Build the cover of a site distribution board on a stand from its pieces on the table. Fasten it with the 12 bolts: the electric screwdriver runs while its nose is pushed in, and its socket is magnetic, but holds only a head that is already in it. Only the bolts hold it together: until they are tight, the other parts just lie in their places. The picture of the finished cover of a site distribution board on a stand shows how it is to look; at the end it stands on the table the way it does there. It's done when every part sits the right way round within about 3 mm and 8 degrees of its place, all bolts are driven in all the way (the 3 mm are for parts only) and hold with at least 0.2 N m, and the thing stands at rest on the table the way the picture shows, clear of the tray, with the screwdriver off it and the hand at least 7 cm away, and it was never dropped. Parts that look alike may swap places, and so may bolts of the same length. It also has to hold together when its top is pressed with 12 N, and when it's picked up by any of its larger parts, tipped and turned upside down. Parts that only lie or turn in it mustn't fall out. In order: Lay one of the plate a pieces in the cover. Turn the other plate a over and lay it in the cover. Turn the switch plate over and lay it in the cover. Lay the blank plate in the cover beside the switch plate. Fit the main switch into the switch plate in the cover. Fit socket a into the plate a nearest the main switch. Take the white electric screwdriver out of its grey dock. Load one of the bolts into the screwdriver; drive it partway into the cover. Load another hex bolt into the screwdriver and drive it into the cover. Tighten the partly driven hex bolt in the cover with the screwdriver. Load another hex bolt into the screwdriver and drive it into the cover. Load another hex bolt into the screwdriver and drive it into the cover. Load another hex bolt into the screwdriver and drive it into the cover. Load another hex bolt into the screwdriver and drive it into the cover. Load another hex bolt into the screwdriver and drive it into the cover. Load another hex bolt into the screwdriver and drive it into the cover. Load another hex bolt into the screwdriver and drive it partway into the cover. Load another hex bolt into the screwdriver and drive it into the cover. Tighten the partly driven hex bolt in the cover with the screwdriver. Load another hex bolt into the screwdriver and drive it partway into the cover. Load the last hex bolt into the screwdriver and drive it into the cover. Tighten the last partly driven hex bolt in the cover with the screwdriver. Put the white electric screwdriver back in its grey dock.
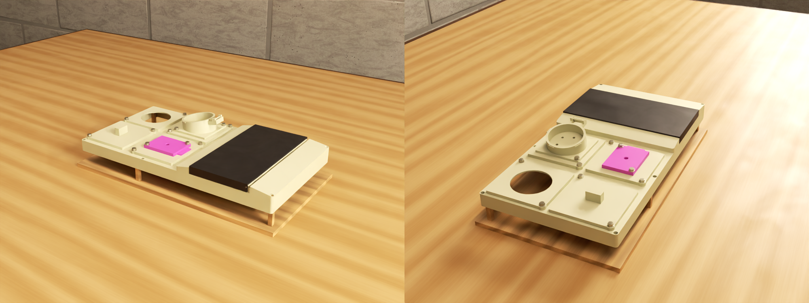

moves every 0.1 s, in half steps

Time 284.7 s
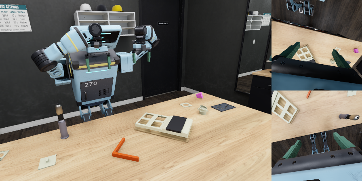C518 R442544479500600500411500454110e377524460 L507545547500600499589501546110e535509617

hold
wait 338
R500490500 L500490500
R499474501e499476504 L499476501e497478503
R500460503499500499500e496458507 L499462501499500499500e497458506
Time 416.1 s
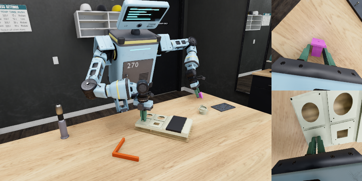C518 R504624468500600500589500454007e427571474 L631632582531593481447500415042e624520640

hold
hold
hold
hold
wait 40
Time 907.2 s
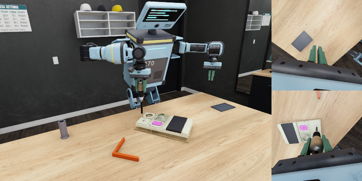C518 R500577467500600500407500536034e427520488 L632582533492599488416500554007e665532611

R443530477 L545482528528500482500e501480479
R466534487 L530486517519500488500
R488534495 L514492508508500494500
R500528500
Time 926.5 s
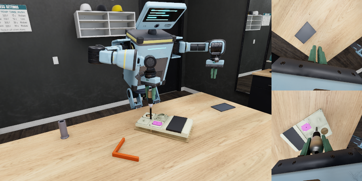C518 R516589472500600500429500570034e440523481 L637580536499600499416500554007e665529608

hold
hold
hold
hold
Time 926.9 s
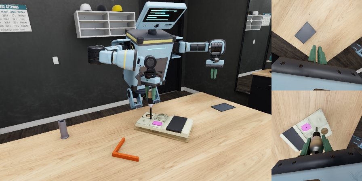C518 R516589472499600500429500570034e440523481 L637580536499600499416500554007e665529608

R500508500
hold
R500508500
hold
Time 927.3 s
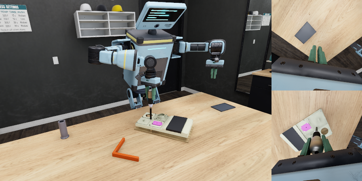C518 R516589472499600500429500570034e440523481 L637580536499600499416500554007e665529608

R499510501
hold
R497508500
hold
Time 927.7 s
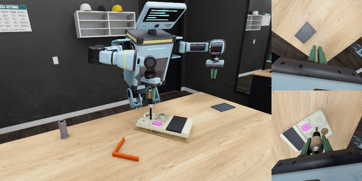C518 R516590472500600500429500570034e440523481 L637580536499600499416500554007e665529608

hold
hold
hold
hold
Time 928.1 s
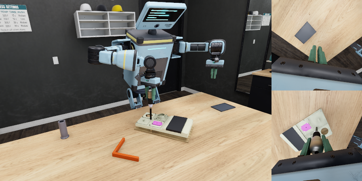C518 R516590472500600500429500570034e440523481 L637580536499600499416500554007e665529608

hold
hold
hold
hold
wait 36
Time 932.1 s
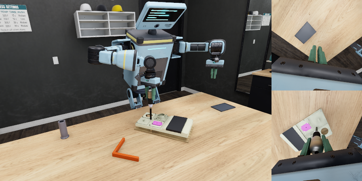C518 R516590472500600500429500570034e440523481 L637580536499600499416500554007e665529608

R497504500501502499500
R496500499
R489500498501500493500
R480502498502500486500
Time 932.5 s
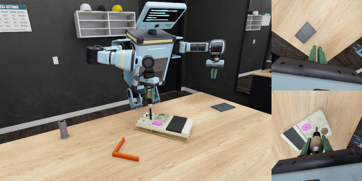C518 R514589471504600501429502570034e438523482 L637580536499600499416500554007e665529608

R470504497503500479500
R466504496503500476500
R464504494505500474500
R467504494505500474500
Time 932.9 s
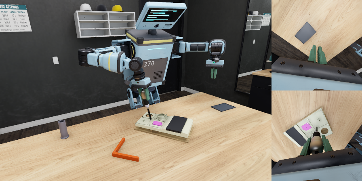C518 R507590470524597504431514571034e423526490 L637580536499600499416500554007e665529608

R467504494505500474500
R469506495505500474500
R470508497503500476500
R472512498503500476500
